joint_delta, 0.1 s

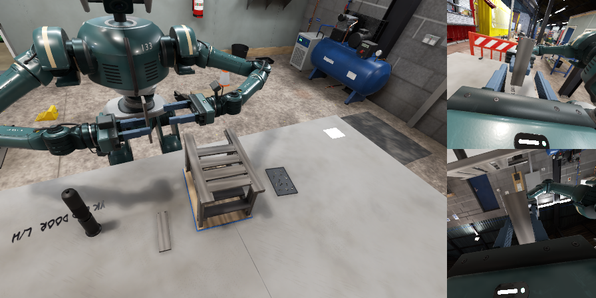R joints 58 54 -68 119 -27 30 -80, 384 -9 333, 0 100 0, -100 0 0, 37. L joints 65 66 -72 120 -12 37 -88, 384 68 361, 1 -100 0, -100 -1 0, 58. Torso joints 399. Base. Camera 913 -41 735, -63 36 -69, 41 91 10

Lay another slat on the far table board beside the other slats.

R500500500500500500500494 L505485495500492488507495 B500500500
